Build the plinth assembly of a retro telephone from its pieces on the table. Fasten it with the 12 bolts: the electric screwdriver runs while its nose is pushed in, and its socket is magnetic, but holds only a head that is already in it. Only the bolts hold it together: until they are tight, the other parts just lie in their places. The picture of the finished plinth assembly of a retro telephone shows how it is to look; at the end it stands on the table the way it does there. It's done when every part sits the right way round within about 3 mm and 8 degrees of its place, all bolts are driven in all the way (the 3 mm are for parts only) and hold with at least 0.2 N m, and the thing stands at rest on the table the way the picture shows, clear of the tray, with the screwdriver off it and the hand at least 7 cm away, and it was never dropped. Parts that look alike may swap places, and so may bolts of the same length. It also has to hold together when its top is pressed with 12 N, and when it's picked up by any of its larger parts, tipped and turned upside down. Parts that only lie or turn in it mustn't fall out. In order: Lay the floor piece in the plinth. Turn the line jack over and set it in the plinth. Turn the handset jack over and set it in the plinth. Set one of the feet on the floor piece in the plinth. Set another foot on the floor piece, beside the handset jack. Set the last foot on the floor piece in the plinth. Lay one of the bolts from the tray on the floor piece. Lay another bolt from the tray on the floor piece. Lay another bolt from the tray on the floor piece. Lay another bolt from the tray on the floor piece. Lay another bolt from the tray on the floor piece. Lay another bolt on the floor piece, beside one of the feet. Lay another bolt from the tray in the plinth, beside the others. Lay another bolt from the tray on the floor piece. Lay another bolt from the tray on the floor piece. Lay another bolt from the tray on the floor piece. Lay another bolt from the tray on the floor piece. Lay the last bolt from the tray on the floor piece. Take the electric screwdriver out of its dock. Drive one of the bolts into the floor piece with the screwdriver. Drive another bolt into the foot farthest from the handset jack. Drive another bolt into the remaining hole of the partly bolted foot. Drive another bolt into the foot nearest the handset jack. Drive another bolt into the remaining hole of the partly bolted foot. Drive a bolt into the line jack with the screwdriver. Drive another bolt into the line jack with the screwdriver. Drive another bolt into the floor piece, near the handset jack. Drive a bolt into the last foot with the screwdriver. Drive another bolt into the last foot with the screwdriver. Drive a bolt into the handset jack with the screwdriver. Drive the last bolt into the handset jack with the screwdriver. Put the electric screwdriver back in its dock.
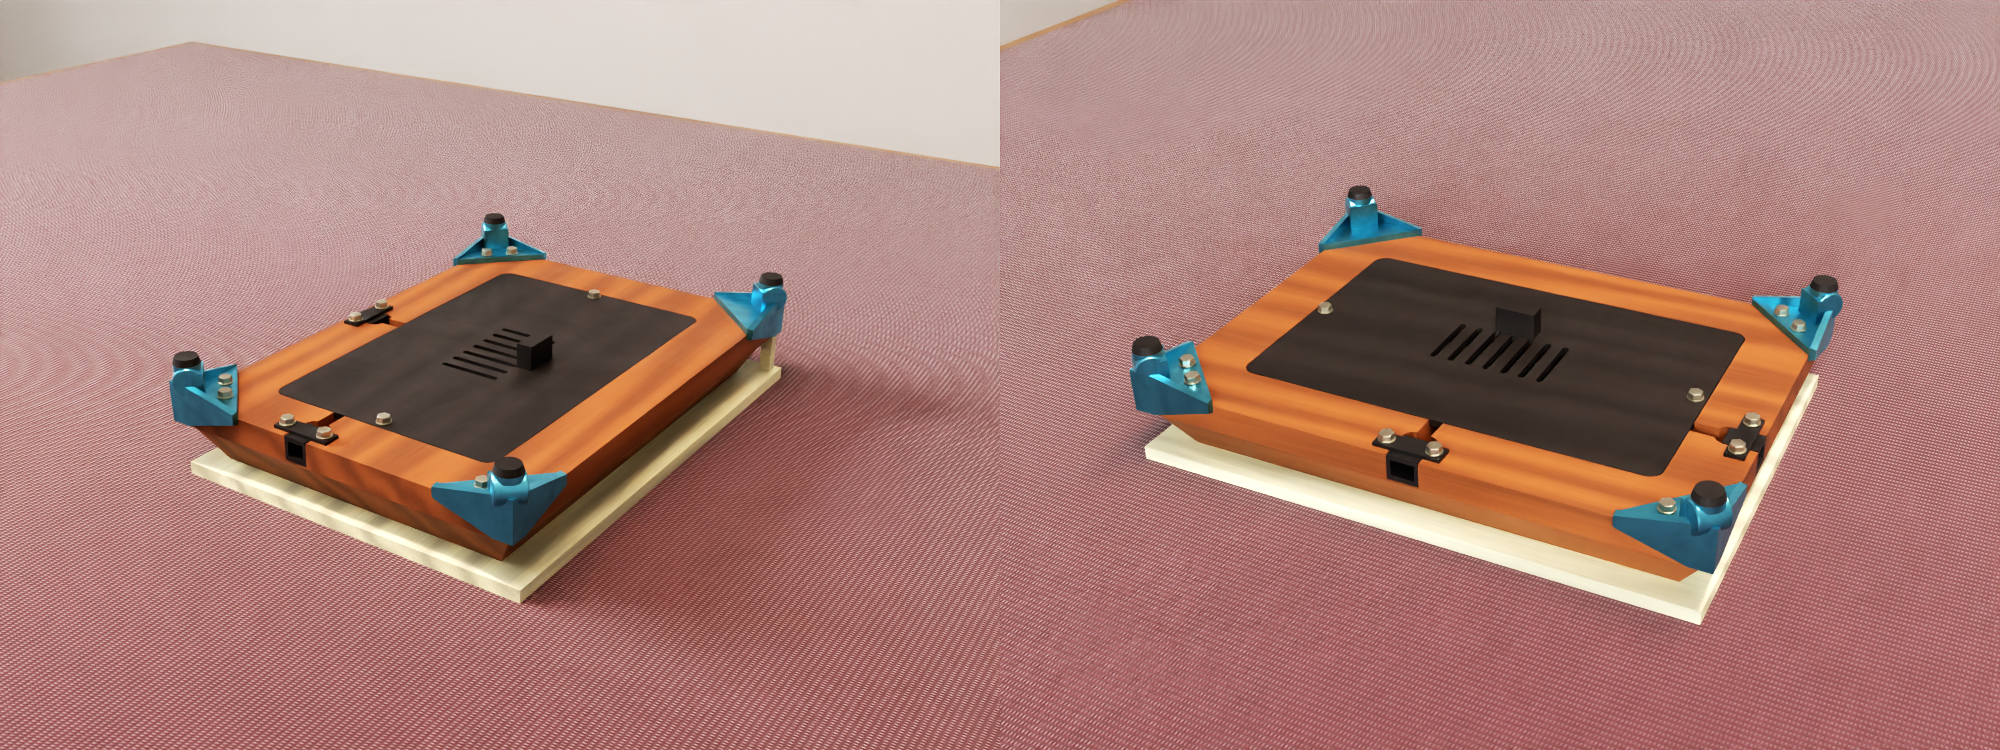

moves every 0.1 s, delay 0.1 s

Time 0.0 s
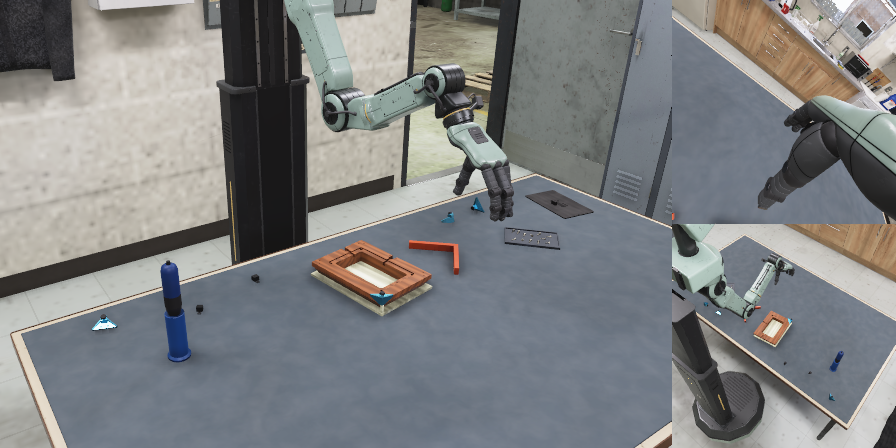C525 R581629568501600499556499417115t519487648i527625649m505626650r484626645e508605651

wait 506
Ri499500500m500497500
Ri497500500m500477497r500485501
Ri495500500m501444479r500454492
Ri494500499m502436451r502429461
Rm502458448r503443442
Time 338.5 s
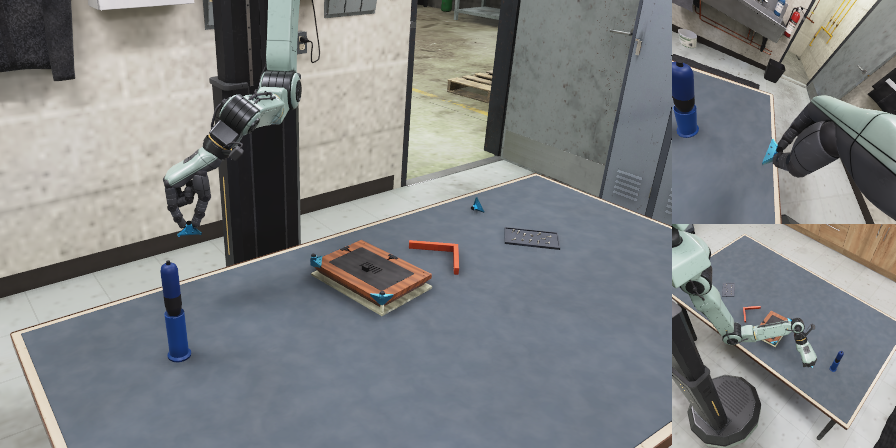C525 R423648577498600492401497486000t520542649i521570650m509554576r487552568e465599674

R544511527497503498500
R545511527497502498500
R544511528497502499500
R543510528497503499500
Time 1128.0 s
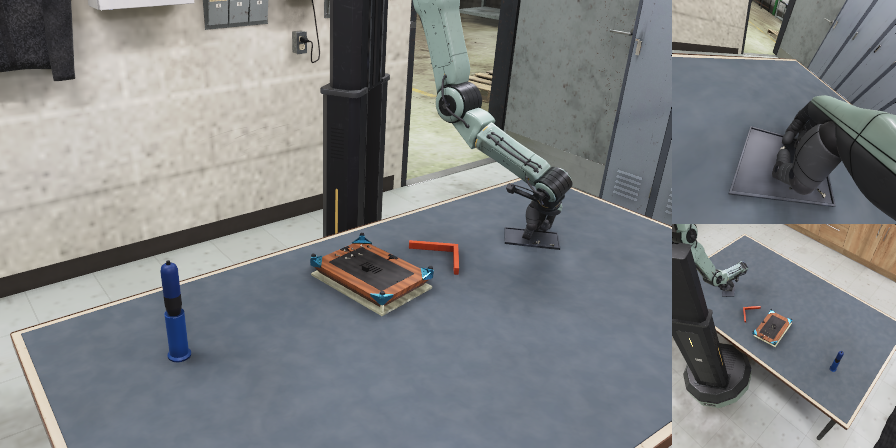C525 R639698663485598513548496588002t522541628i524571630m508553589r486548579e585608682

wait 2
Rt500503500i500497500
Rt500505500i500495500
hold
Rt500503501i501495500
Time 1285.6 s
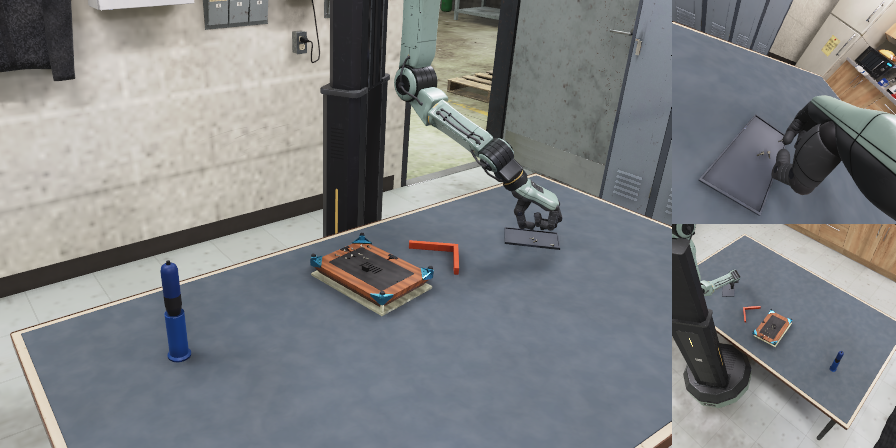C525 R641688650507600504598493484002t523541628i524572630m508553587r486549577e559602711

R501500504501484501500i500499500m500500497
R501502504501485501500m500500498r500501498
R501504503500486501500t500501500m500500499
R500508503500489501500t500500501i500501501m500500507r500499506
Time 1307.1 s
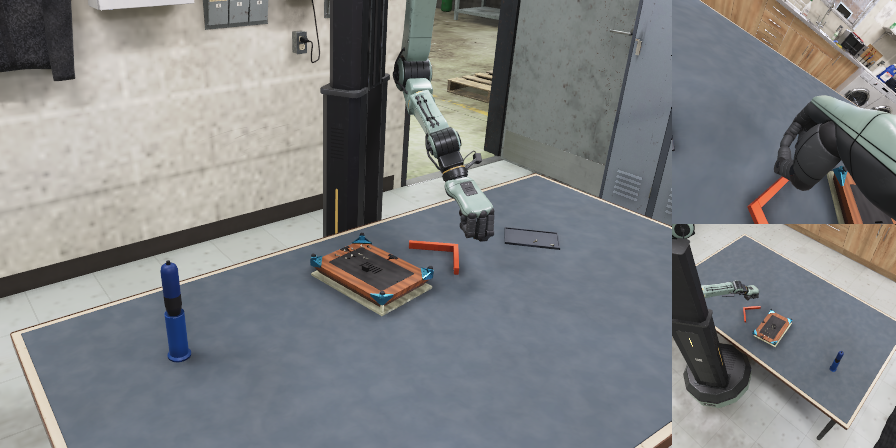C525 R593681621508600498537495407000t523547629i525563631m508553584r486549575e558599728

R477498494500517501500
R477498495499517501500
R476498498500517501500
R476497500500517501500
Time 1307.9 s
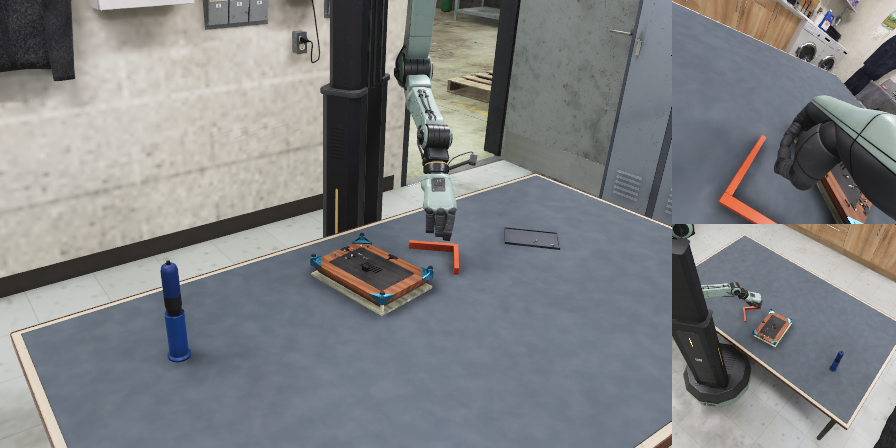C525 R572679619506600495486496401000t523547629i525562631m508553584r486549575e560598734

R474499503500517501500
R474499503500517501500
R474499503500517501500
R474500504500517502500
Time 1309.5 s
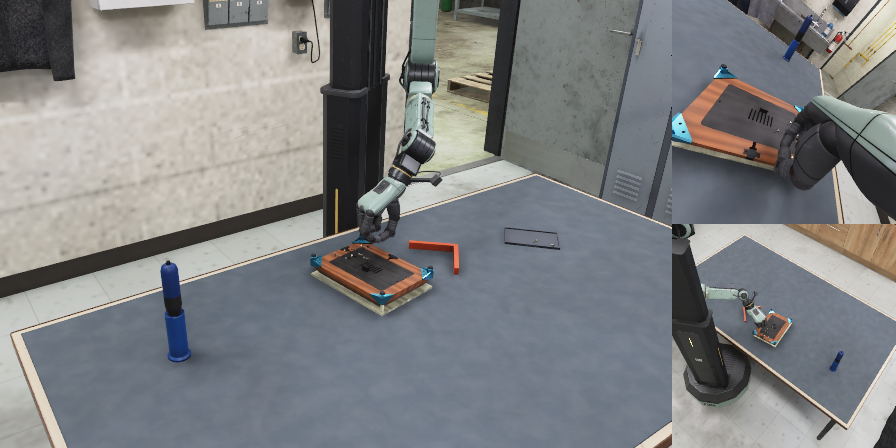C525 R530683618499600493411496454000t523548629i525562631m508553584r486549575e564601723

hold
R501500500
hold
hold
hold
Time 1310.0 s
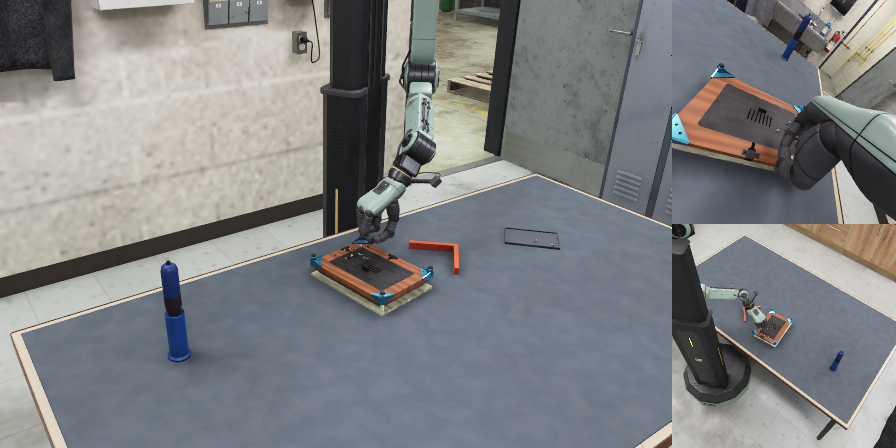C525 R530683618499600493411495454000t523548629i525562631m508553584r486549575e564601723

hold
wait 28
R500503500
R500511500
R499516500
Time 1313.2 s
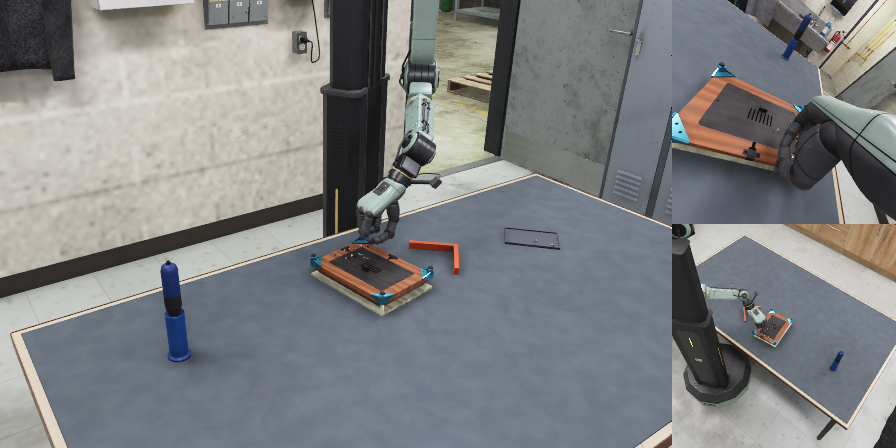C525 R530684618499600493411495454000t523548629i525562631m508553584r486549575e564601722

R499513500
R500508500
R500506500
R500504499
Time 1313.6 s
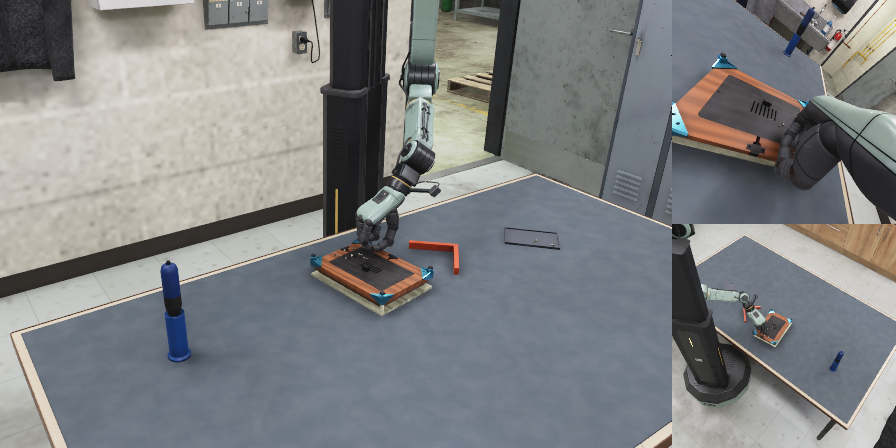C525 R530689618499600493411495454000t523548629i525562631m508553584r486549575e564601720

hold
Ri500499500
hold
hold
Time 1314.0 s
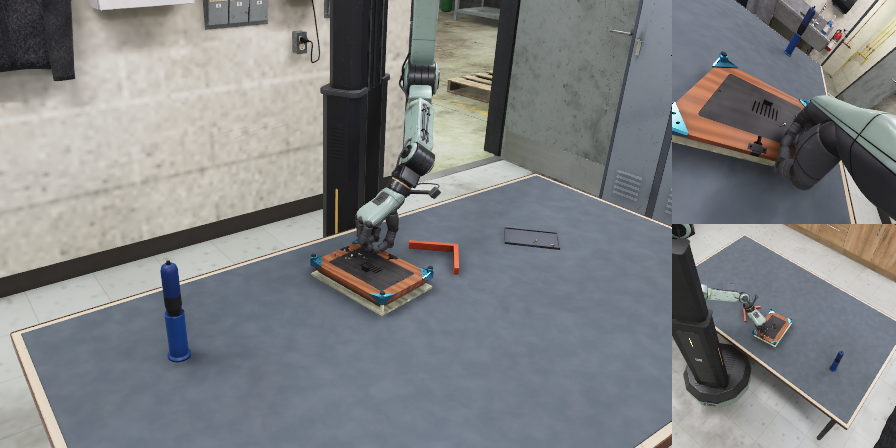C525 R530690618499600493411495454000t523548629i525562631m508553584r486549575e564601720

hold
hold
Rt500501500i500499500
Rt500499500i500501500
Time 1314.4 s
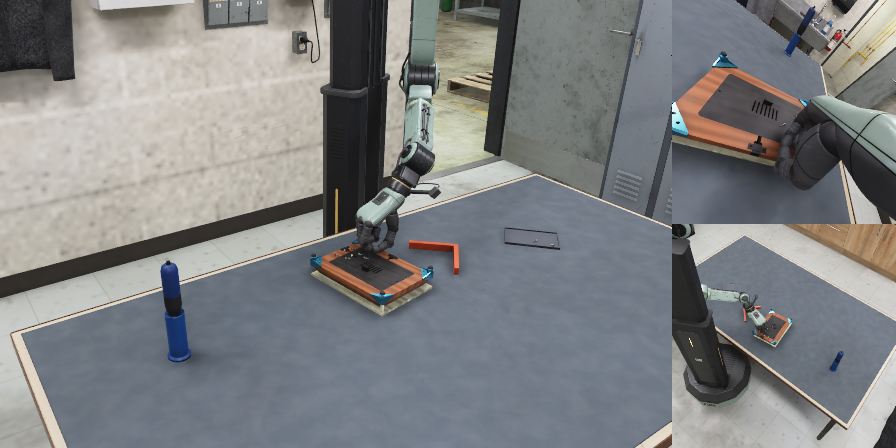C525 R530690618499600493411495454000t523548629i525562631m508553584r486549575e564601720

hold
Rt500498500i500502500
Rt500496500i499506500m500500502r500500502
Rt500494500i499508500m500500503r500500503
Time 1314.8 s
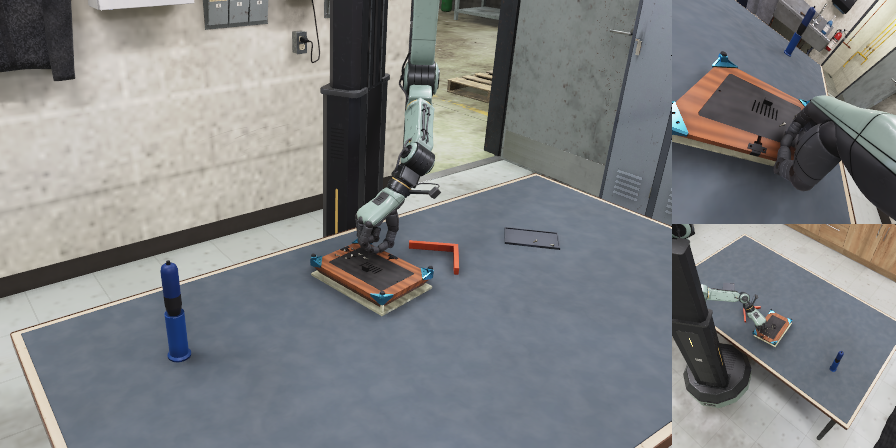C525 R530690618499600493411495454000t523546629i525564631m508553584r486549575e564601720

Ri499506500r500500503
Rm500500503r500500503
hold
R501499500t500499500
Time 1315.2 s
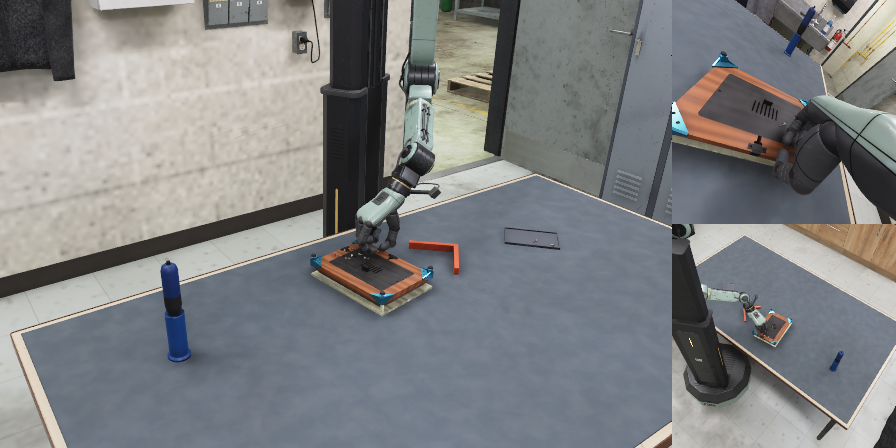C525 R530690618499600493411495454002t522541629i524571631m508553588r486549579e564601720

R501496500
R500493501t499500500
R498490504t500501500
R496489507
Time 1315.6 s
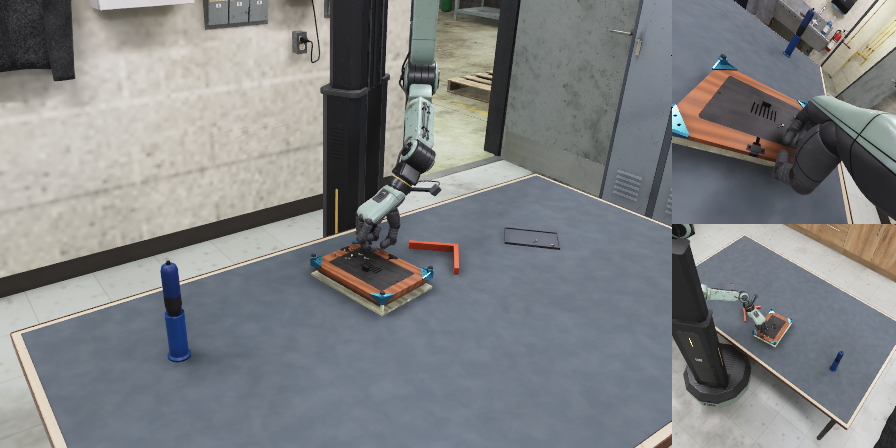C525 R530688618499600493411495454003t522540629i524571631m508553589r486549580e564601721

R495490509
R496492508
hold
hold
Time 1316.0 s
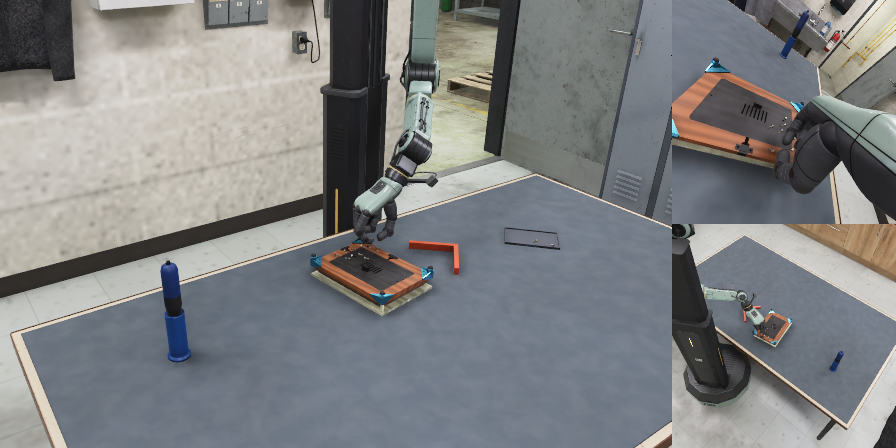C525 R528684622499600493411495454002t522541629i524571631m508553589r486549580e565600725

hold
hold
hold
hold
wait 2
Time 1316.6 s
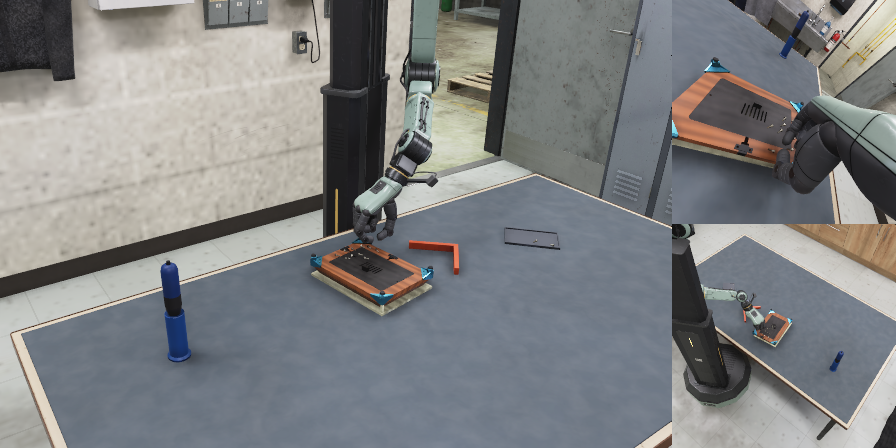C525 R528684622499600493411495454002t522541629i524571631m508553589r486549580e565600725

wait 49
R502498501500498500500t500499500i500501500
R506493502500494500500
R510491503500490500500
R514492504500486500500
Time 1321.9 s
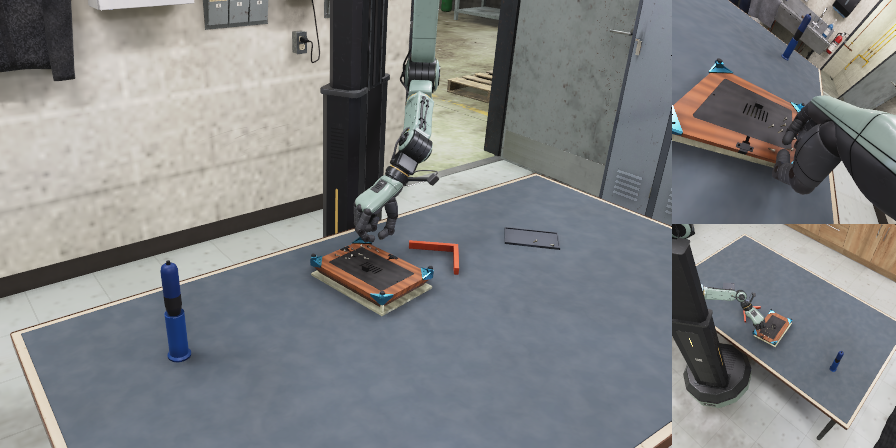C525 R529682622499600493413495451003t522541629i524572631m508553589r486549580e565600727

R517494504500483499500
R518496504500482499500
R518497504500482499500
R517497504500481499500
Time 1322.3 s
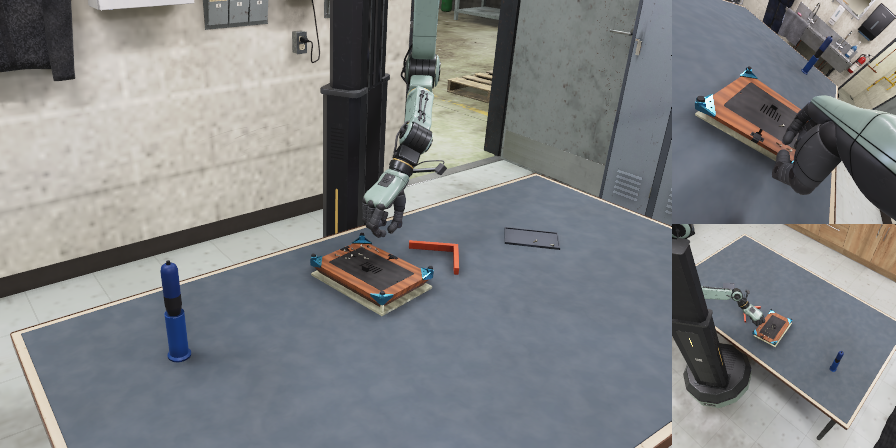C525 R537680624501600493427496431003t522540629i524572631m508553589r486549580e566598734

R517498505500481499500
R518498504500482499500
R518499504500482499500
R518499504500482499500
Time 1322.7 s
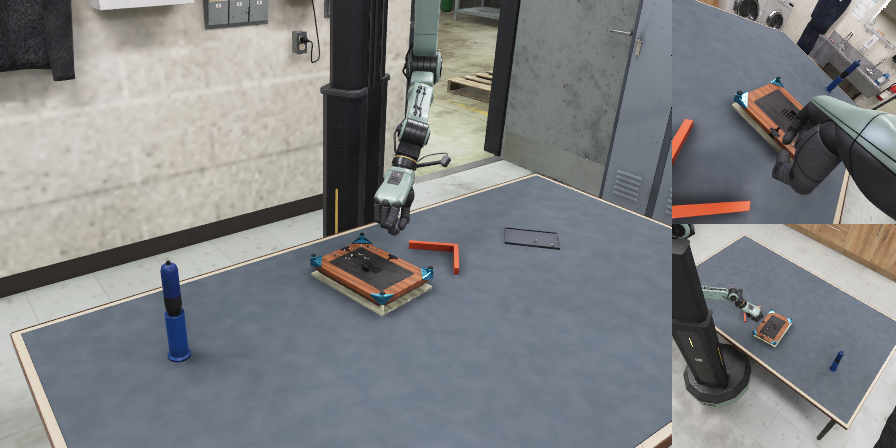C525 R545679626503600494449497414003t522540629i524572631m508553589r486549580e568597739

R518499504500482499500
R519499504501482499500
R519499503501482499500
R519500503500482499500
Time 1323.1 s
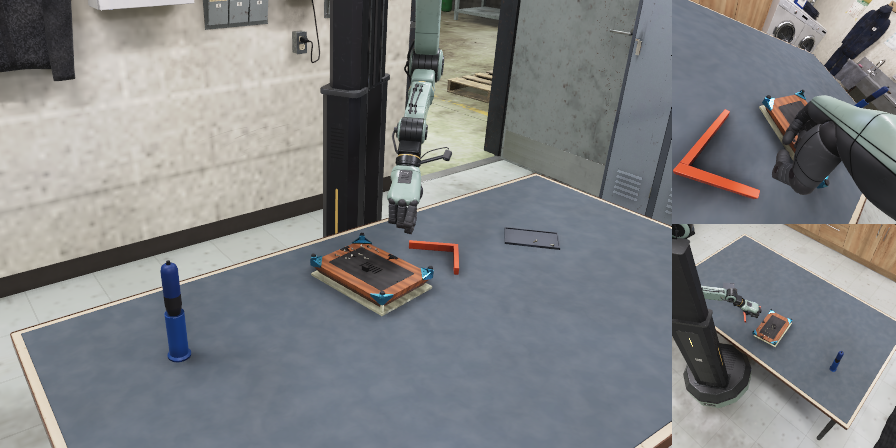C525 R553678628504600496475497403003t522540629i524572631m508553589r486549580e570596741

R518500503500482499500
R518500504501482499500
R518499504501482499500
R519500504501482499500
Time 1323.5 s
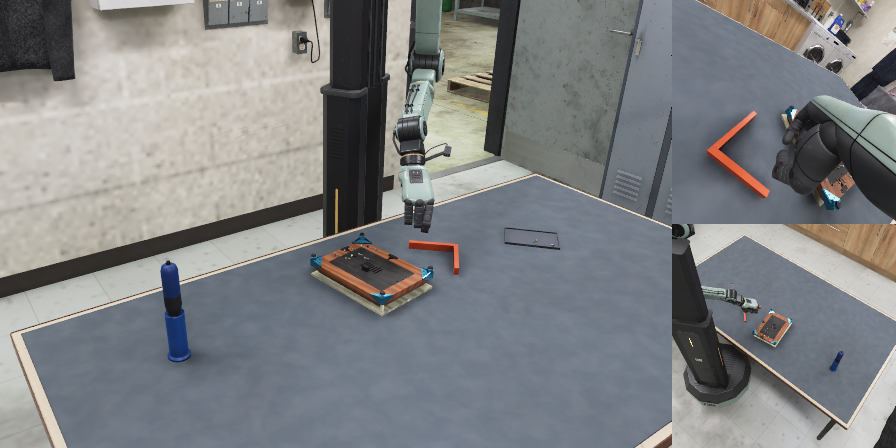C525 R561678630505600498502498400003t522540629i524572631m508553589r486549580e570596741

R519500504501481499500
R519500505501481499500
R518500505501482499500
R518501504501482499500
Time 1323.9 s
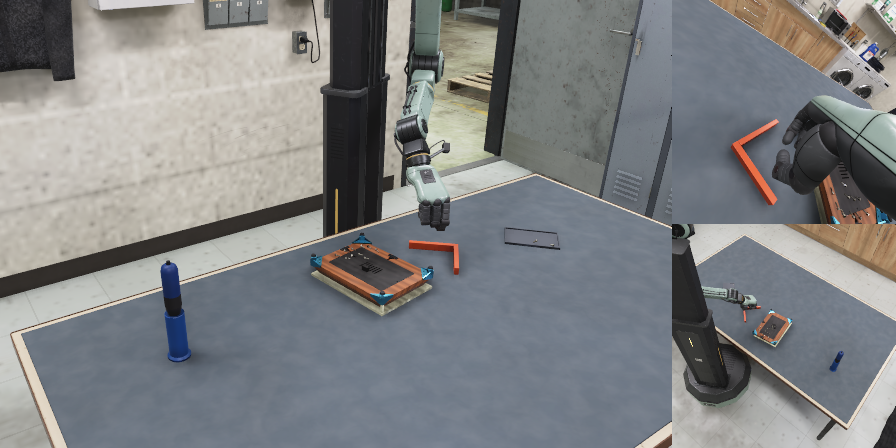C525 R569678632505600501530499405003t522540629i524572631m508553589r486549580e569596739

R519501504501482499500
R519501504501482499500
R518501504501482499500
R519501503501482500500
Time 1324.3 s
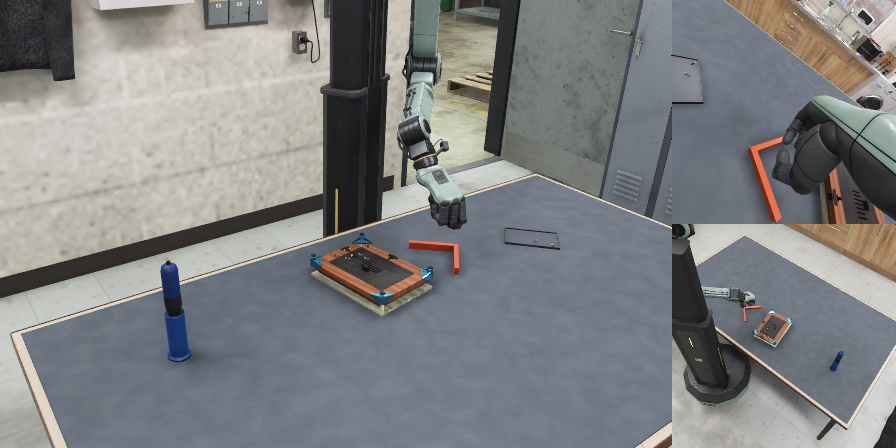C525 R577678635504600503555500416003t522540629i524572631m508553589r486549580e567597736

R519502504501482500500
R519502505501482499500
R518501504501482499500
R519501503501482500500
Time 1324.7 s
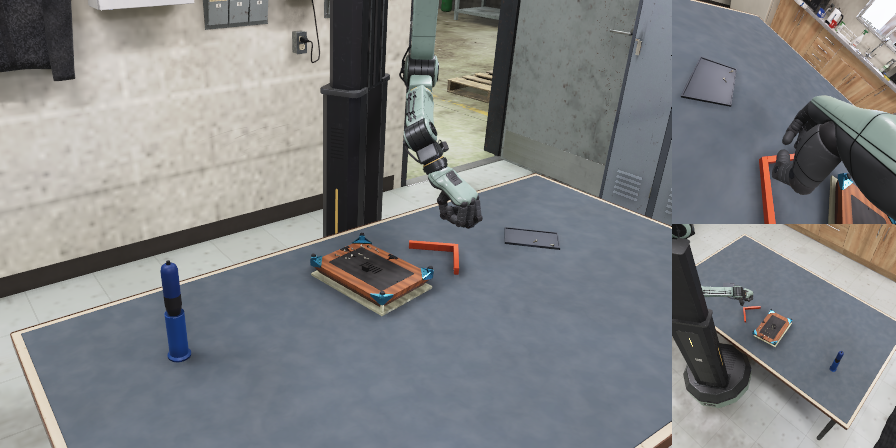C525 R585679637503600504575501434003t522540629i524572631m508553589r486549580e564599732

R519501503500482500500
R519501504501482500500
R519501505501482500500
R518501504501482500500
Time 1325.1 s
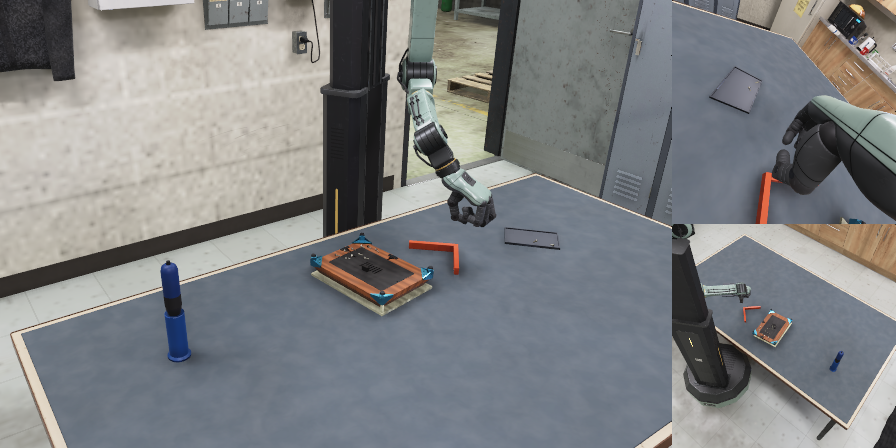C525 R593679638500600505591502458003t522540629i524572631m508553589r486549580e562600726

R518501504501482499500
R518501504500482499500
R518502504500482500500
R518502505501482500500
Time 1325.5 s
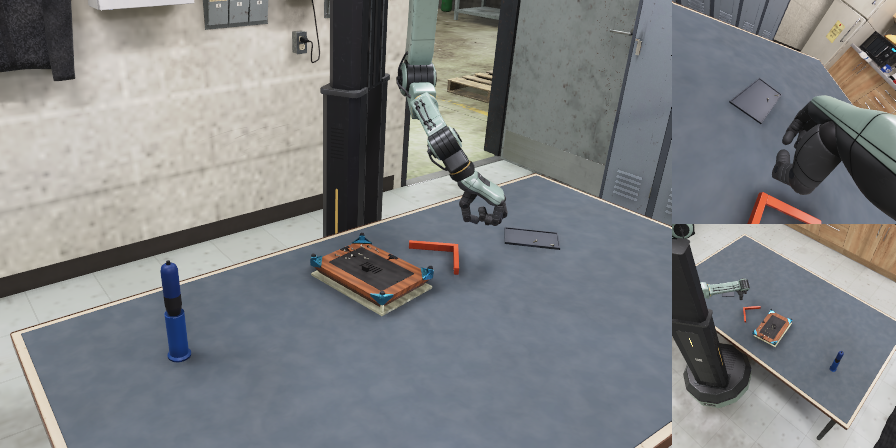C525 R601680640499600505599502484003t522540629i524572631m508553589r486549580e561601719

R518501504501482500500
R518501504500482500500
R518501504500482500500
R518502504501482500500
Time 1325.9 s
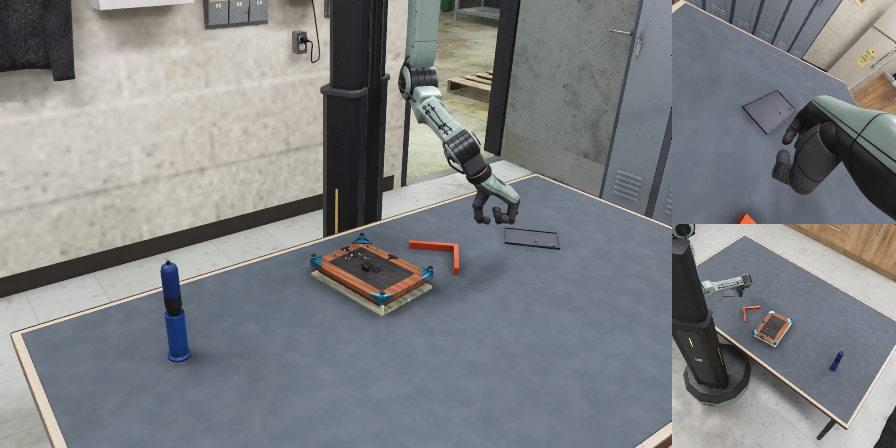C525 R609680642496600505599503512003t522540629i524572631m508553589r486549580e561602711

R519502504501483500500
R519502504500483500500
R519502504500482500500
R519503505500482500500
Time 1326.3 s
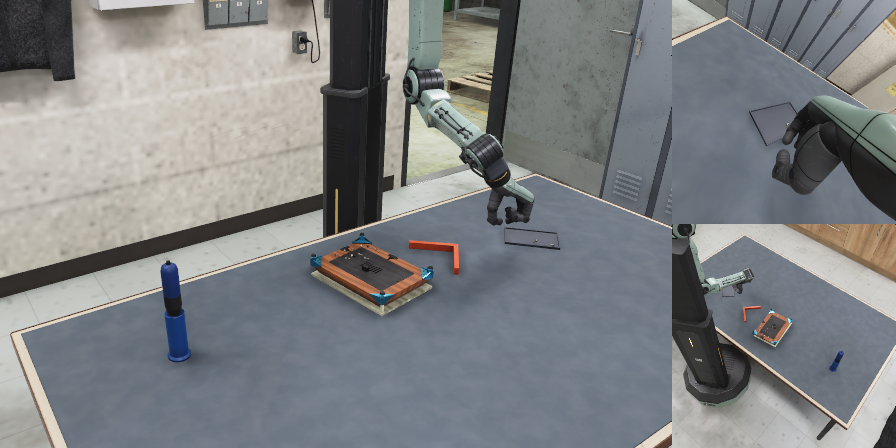C525 R617681644494600504592504539003t522540629i524572631m508553589r486549580e564602702

R519503506500482500500
R518503505500482500500
R518503505500482500500
R519503505500483500500
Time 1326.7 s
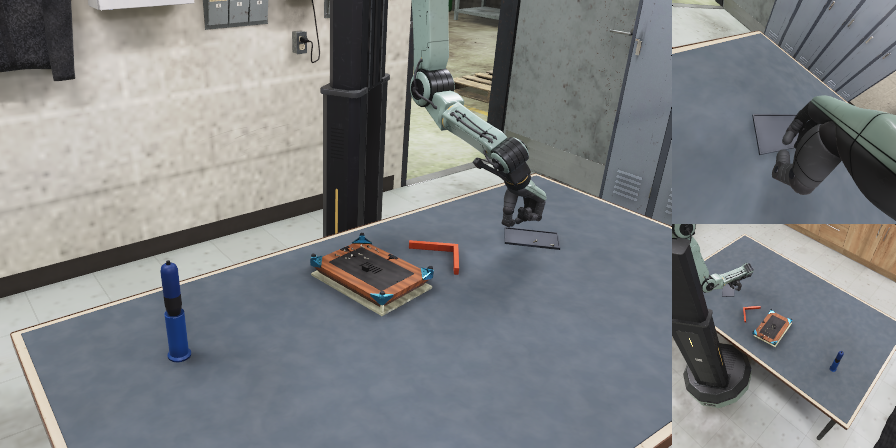C525 R625683646492600501578505563003t522540629i524572631m508553589r486549580e569601694

R519503504500483500500
R518504503500482500500
R518504504500482499500
R517505505500482500500
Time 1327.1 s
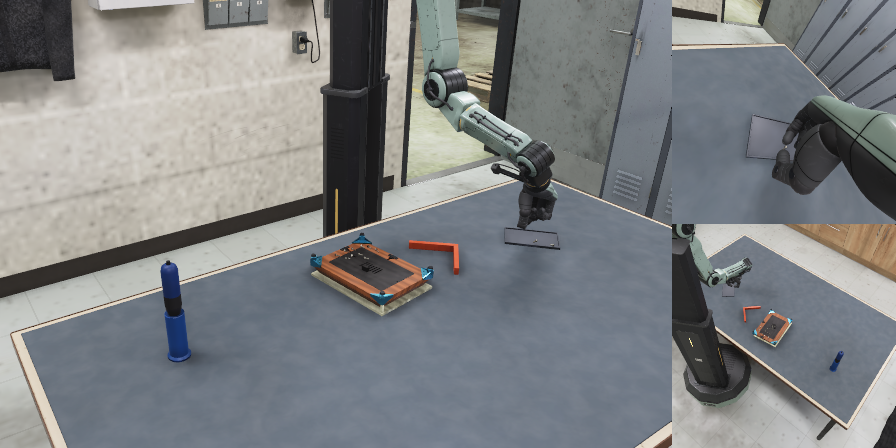C525 R633685648492600498557506582003t522540629i524572631m508553589r486549580e577599686

R517506505500482500500
R518506505500483500500
R516508504500485500500
R512510502500489500500
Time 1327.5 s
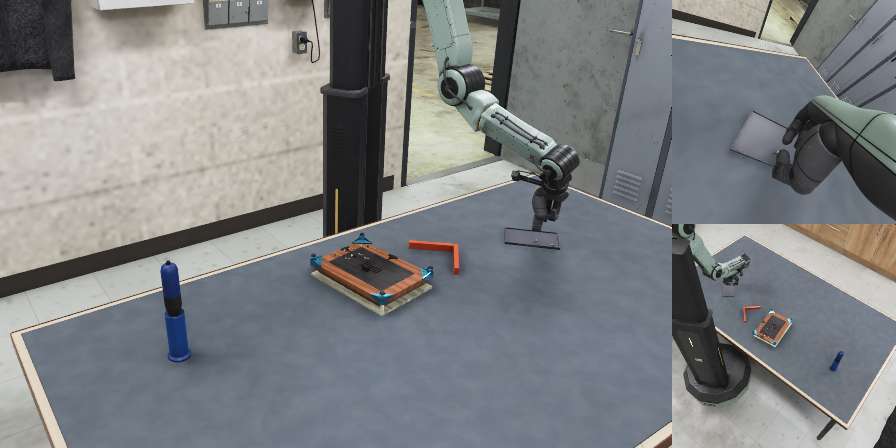C525 R641687650493600496533506594003t522540629i524572631m508553589r486549580e587595680

R507508501500493500500
R503503501
hold
R500500500
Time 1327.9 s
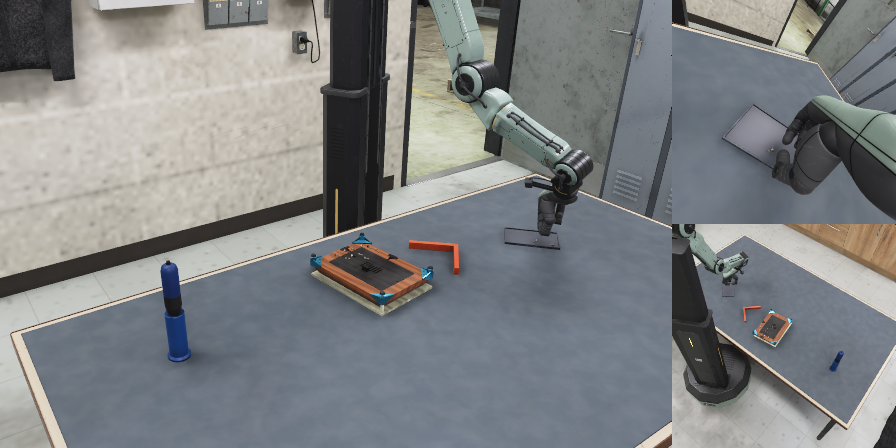C525 R644690650493600495521506597003t522540629i524572631m508553589r486549580e594592676

hold
hold
hold
hold
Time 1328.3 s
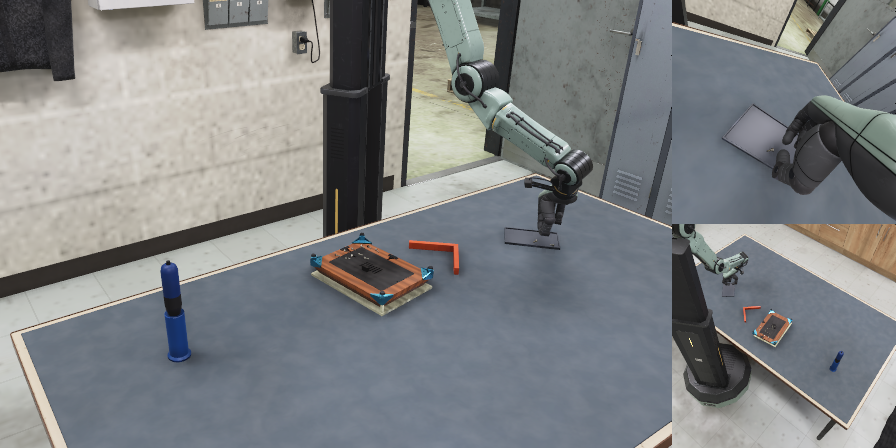C525 R644690650493600495522506597003t522540629i524572631m508553589r486549580e594592676

hold
hold
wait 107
R498503500
R493511500
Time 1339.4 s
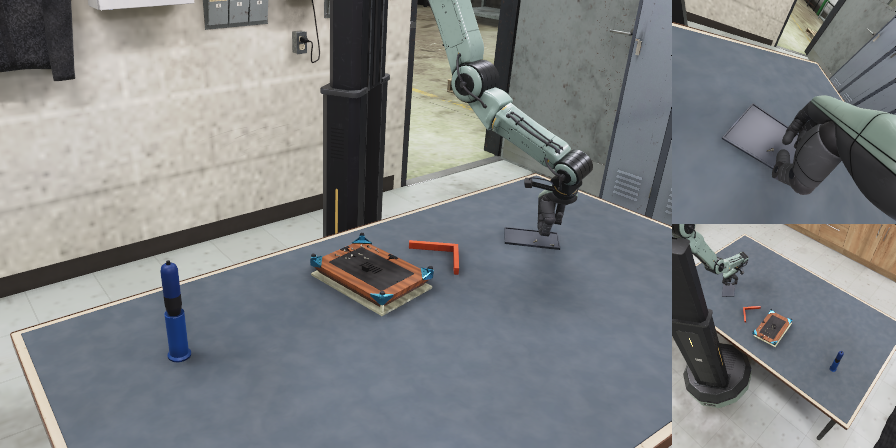C525 R644691650493600495522506597003t522540629i524572631m508553589r486549580e593592676

R491517501500501500500
R493516501
R497511500
R499507500
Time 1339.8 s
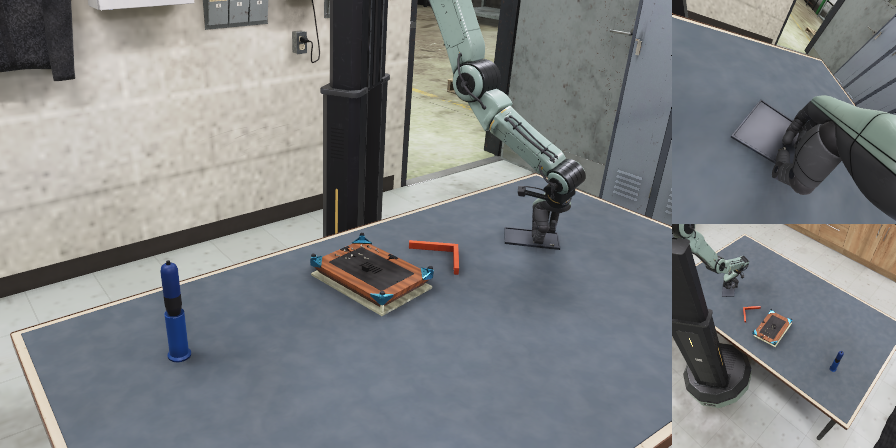C525 R641697651493600495523506597003t522540629i524572631m508553589r486549580e594591674

R500505500
hold
hold
hold
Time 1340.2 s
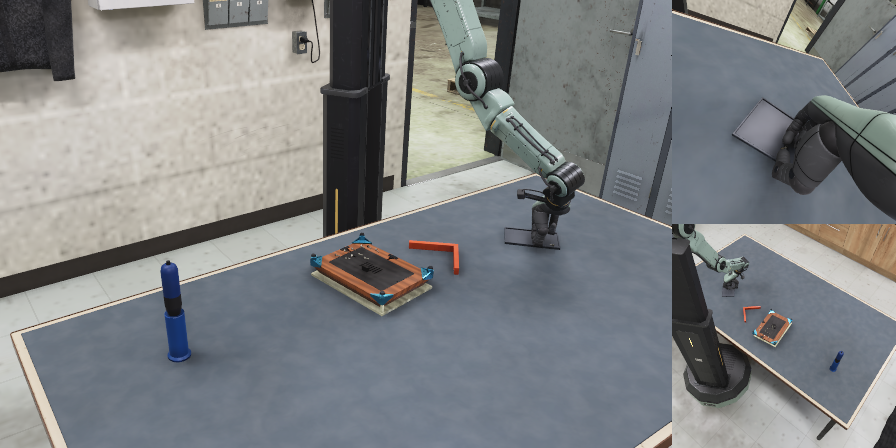C525 R641698651493600495523506597003t522541628i524572630m508553589r486549580e595590672

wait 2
Rt500503500i500497500
Rt500505500i501496500
R500501500i501496500
Rt500504500i500496501
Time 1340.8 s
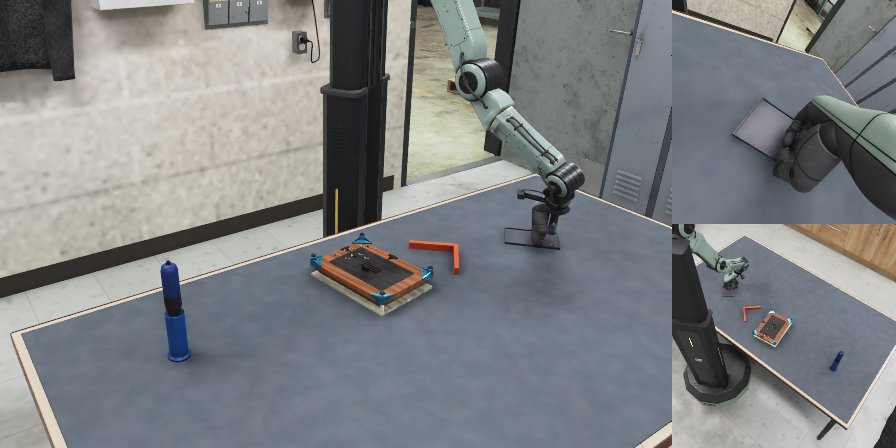C525 R641699651493600495523506597000t522544628i525569630m508553589r486549580e595590672

Rt500503500i500496501
Rt500503500i500496501
Rt500504500i500497500
Rt500501499i500499499
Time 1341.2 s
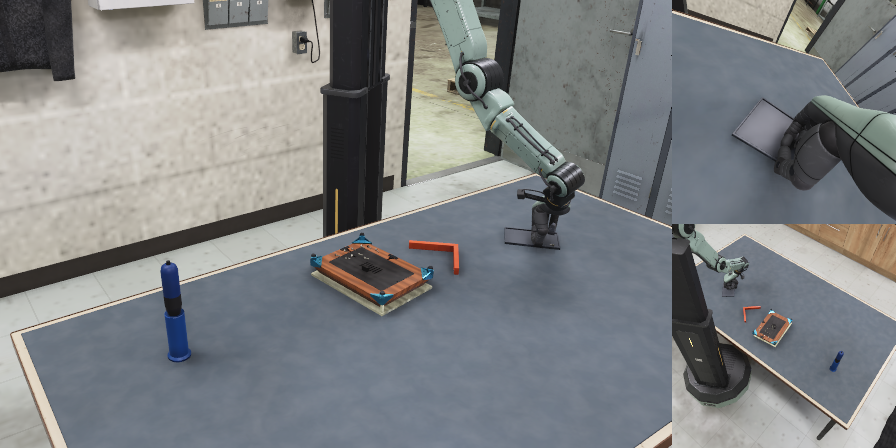C525 R641698651493600495523506597000t522548629i525564631m508553589r486549580e595590672

Rt500501499i500498499m500500497r500500497
Rt500501499m500500496
Rm500500496r500500496
Rm500500496r500500497
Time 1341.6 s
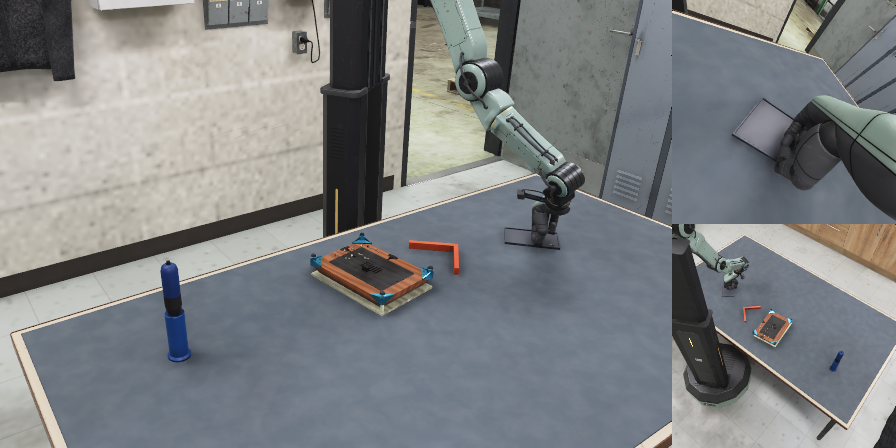C525 R641699651493600495523506597000t522548628i525564630m508553586r486549577e595590672

Rr500501497
hold
R499499500
R499496500r500500499
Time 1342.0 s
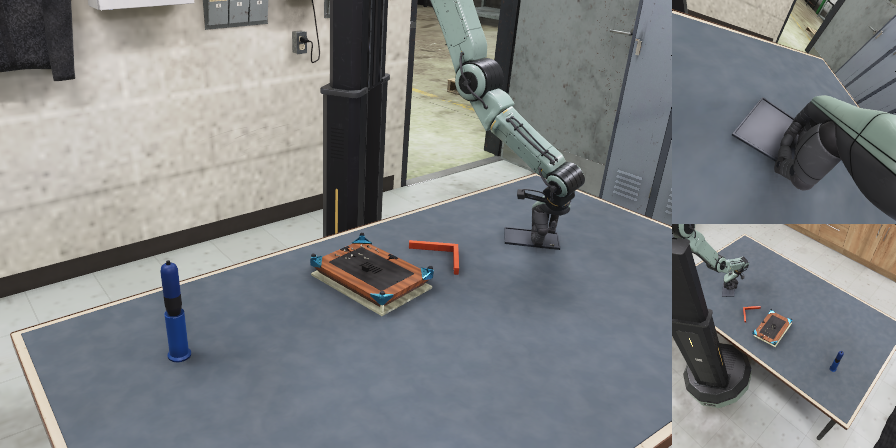C525 R641699651493600495523506597000t522548628i525564630m508553583r486550574e595590672

R499494500m500500499
R500493501
R500495501
R500498500
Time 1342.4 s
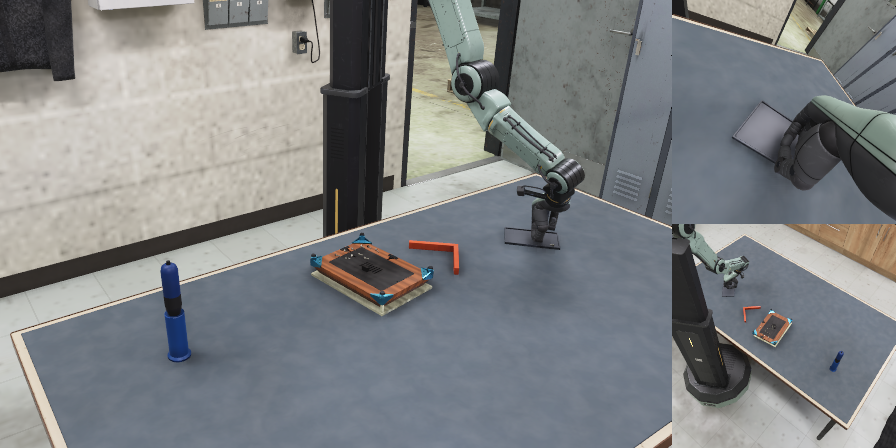C525 R641696651493600495523506597000t522548628i525563630m509553582r486550573e593592675

hold
hold
hold
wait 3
R498494499500503500500
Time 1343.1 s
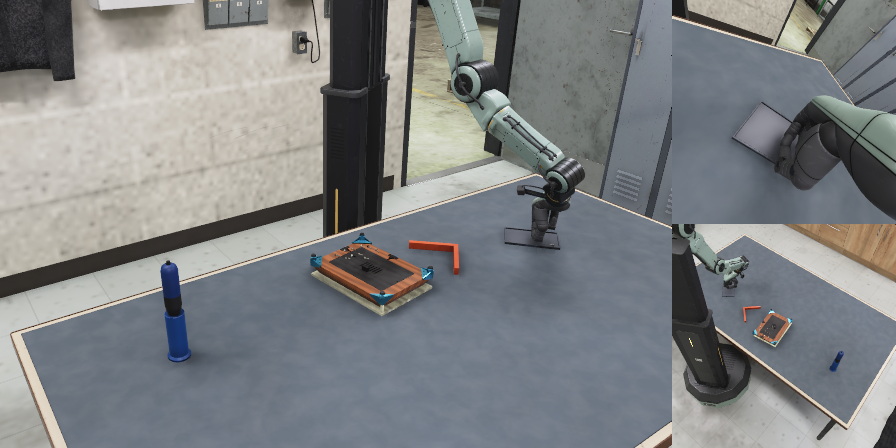C525 R641696651493600495523506597000t522548628i525563630m509553582r486550573e593592675

R495486498500506500500m500500501
R489483497501510500500r500500501
R485484496501514500500
R483486495500516500500t500501500m500500501
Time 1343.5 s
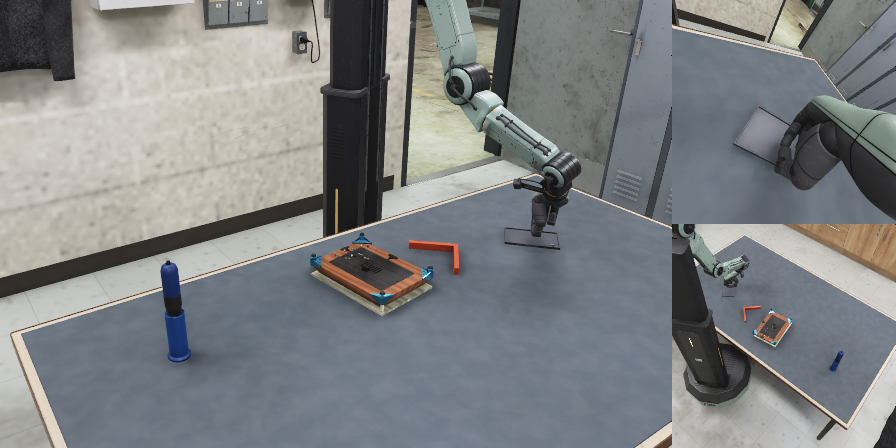C525 R638691650493600496531506595000t522548628i525563630m509553582r486550573e587595679

R482488494500517500500r500499501
R481490494501517500500
R482492494501517500500m499500501
R482493494500517500500
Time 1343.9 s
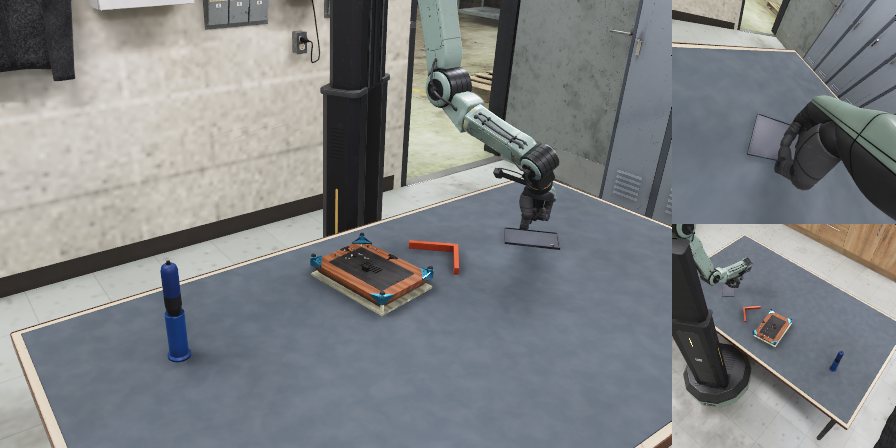C525 R631685648493600499554505584000t522548629i525563631m509553583r486549574e577599686

R482493494500517500500
R481494494500517500500r500500501
R481495494500517500500
R482495494500516500500
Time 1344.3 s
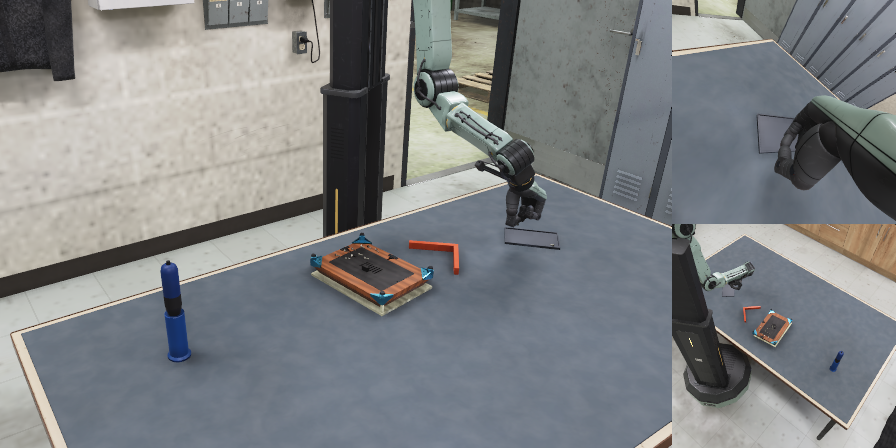C525 R623682645493600501574504567000t522548629i525563631m508553584r486549575e570601692

R483496494500516500500
R483496495500517500500
R483495495500517500500
R482495495500516500500
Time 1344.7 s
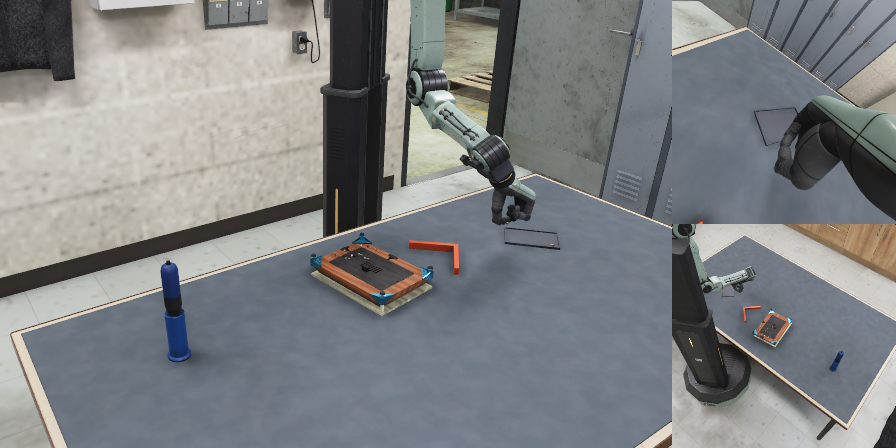C525 R615680643495600504589503546000t522548629i525563631m508553584r486549575e565602699

R482496494500516500500
R483496494500517500500
R483496494500517500500
R482496495499516500500
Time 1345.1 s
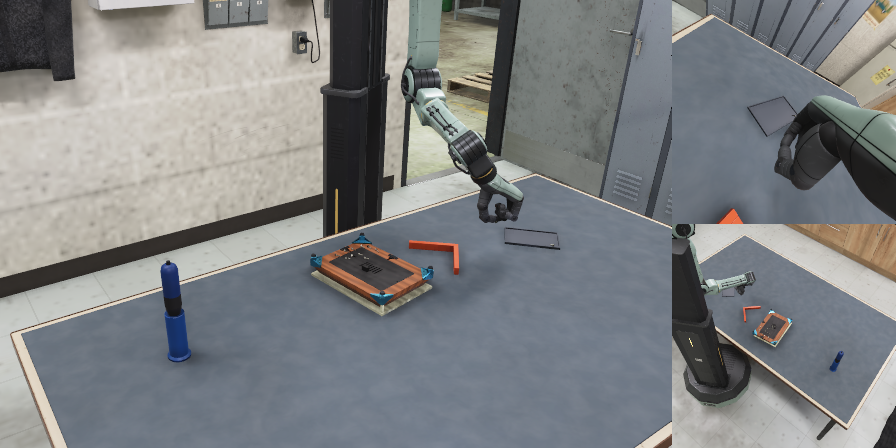C525 R608678641497600505598502521000t522548629i525563631m508553584r486549575e562602706

R482496494499516500500
R483497495500517501500
R483497495500517501500
R483498495500516500500
